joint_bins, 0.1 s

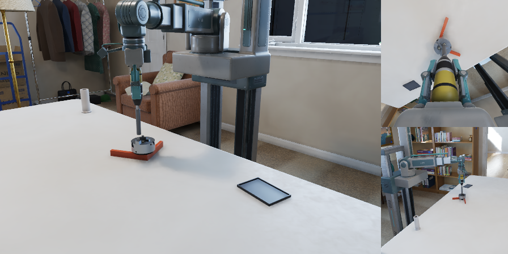R joints -21 92 50 50 0 -92 58, 571 195 210, -1 0 -100, -61 -79 1, 35. Torso joints 688. Base. Camera 1104 983 405, -66 -68 -31, -72 69 0

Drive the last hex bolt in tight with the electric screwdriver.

128 128 128 128 128 128 128 53 128 128 128 128
